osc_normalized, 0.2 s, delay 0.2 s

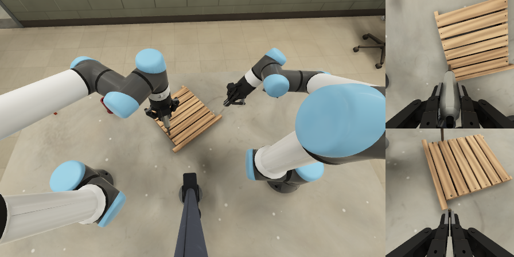R 402 -202 116, -12 53 -84, 95 30 5, 2. L 284 89 213, 0 0 -100, 38 -93 0, 27. Camera -97 -3 844, 45 -2 -89, -5 -100 0

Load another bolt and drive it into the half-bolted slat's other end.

[-0.115, 0.234, -0.049, 0.109, 0.060, 0.040, 1.00, -0.021, 0.008, 0.000, 0.000, 0.000, 0.000, 0.61]
